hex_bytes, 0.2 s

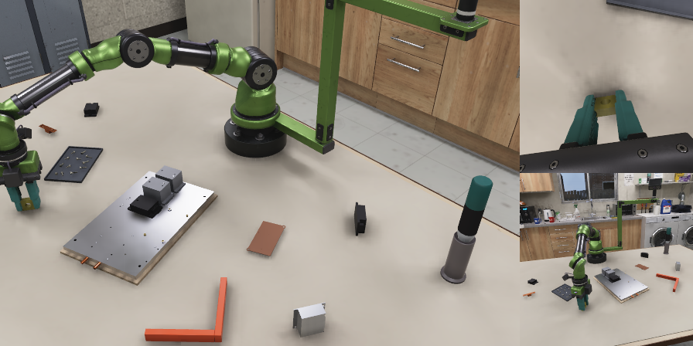R -530 737 896, 0 100 0, 97 0 23, 26. Camera 757, 0 59 81, 100 0 0

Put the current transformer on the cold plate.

7F68347267FF7FF8A0FE4
